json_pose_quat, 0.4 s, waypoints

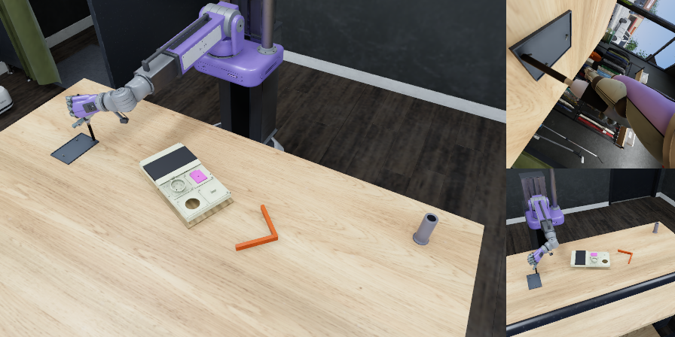R 684 -221 142, -34 -89 -29, 94 -34 -5, 0, tips 65 96 79, 21 44 86, 5 35 82, -11 34 78, -27 40 74. Base. Camera 1409 915 1021, -62 -34 -71, -49 87 1
{"arm": {"position": [0.684, -0.221, 0.142], "rotation": [0.325, 0.648, 0.473, -0.500], "gripper": 0.000, "thumb": [0.065, 0.096, 0.079], "index": [0.021, 0.044, 0.086], "middle": [0.005, 0.035, 0.082], "ring": [-0.011, 0.034, 0.078], "little": [-0.027, 0.040, 0.074]}, "base": [0.000, 0.000, 0.000]}

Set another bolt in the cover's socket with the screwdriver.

{"arm": {"position": [0.683, -0.216, 0.144], "rotation": [0.325, 0.647, 0.474, -0.501], "thumb": [0.064, 0.096, 0.080], "index": [0.021, 0.042, 0.081], "middle": [0.005, 0.035, 0.076], "ring": [-0.011, 0.034, 0.074], "little": [-0.027, 0.039, 0.072]}}
